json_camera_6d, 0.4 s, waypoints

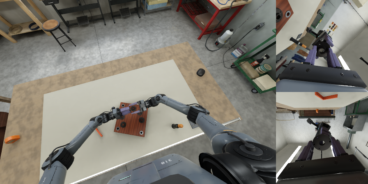R -57 148 787, -95 28 -12, 30 94 -18, 60. L -80 155 785, 95 -30 10, -15 -71 -69, 37. Base. Camera 1022, 0 -36 -93
{"right": {"position": [-0.057, 0.148, 0.787], "rotation": [-0.058, 0.203, 0.977, 0.299, 0.938, -0.177], "gripper": 0.060}, "left": {"position": [-0.080, 0.155, 0.785], "rotation": [-0.275, -0.639, 0.719, -0.153, -0.709, -0.689], "gripper": 0.037}, "base": [0.000, 0.000, 0.000]}

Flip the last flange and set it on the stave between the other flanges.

{"right": {"position": [-0.057, 0.148, 0.786], "rotation": [-0.059, 0.203, 0.977, 0.298, 0.938, -0.177], "gripper": 0.055}, "left": {"position": [-0.080, 0.155, 0.785], "rotation": [-0.276, -0.640, 0.717, -0.152, -0.708, -0.690], "gripper": 0.029}, "base": [0.000, 0.000, 0.000]}
